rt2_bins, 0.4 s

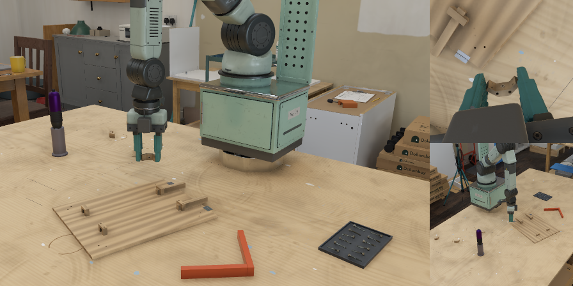R 310 -132 77, 0 0 -100, 53 -85 0, 40. Camera 1094 614 485, -78 -53 -33, -57 82 2

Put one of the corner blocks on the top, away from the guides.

0 140 157 110 128 127 111 164
